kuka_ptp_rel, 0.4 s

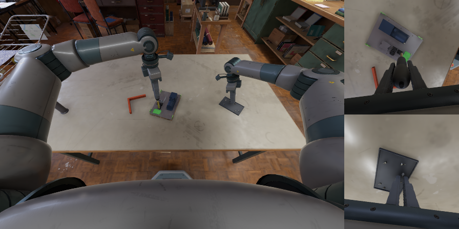R joints 79 40 -100 72 -103 92 -25, 647 -434 24, -21 -35 -91, 86 -51 0, 9. L joints 86 27 -86 103 -93 93 7, 585 85 183, 1 0 -100, -94 -35 -1, 34. Torso joints 694. Base. Head -1 56. Camera 127 -2 646, 55 0 -84, -1 -100 0

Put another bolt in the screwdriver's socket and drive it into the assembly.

R: PTP_REL {A1 -0.44, A2 -0.24, A3 -0.07, A4 -0.53, A5 -0.16, A6 -0.46, A7 -0.13}
R: GRIP(9.7)
L: PTP_REL {A1 -0.05, A2 0.02, A3 -0.03, A4 0.04, A5 -0.04, A6 -0.03, A7 0.01}
L: GRIP(24.4)
